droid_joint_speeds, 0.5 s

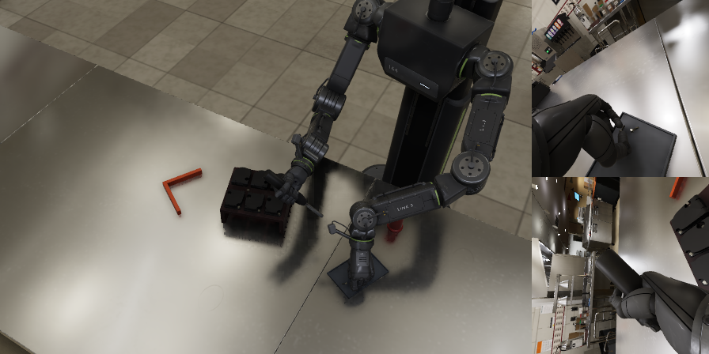R joints 36 -2 -30 79 -13 -30 158, 704 31 233, 66 69 30, 70 -42 -58, 0, tips 30 55 85, 17 30 59, 5 29 59, -7 25 56, -18 25 53. L joints 68 28 -87 63 37 -70 99, 662 245 17, 6 -7 -100, -65 -76 1, 1, tips 15 -29 90, 15 -50 92, 6 -37 62, -8 -34 55, -18 -33 50. Torso joints 688. Base. Camera 1339 598 1326, -45 -46 -76, -71 71 0

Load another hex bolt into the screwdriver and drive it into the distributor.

[0.03, 0.00, -0.04, -0.05, -0.02, 0.01, 0.11, 1.00, 0.000, 0.000, 0.000, -0.001, 0.002, 0.000, -0.002, 0.000, 0.000, 0.000, 0.000, 0.000, 0.000, 0.000, 0.000, 0.00, -0.01, 0.00, -0.01, 0.00, 0.00, 0.00, 0.99, 0.000, 0.000, 0.000, 0.000, 0.000, 0.000, 0.000, 0.000, 0.000, 0.000, 0.000, 0.000, 0.000, 0.000, 0.000, 0.000, 0.000, 0.000, 0.000]
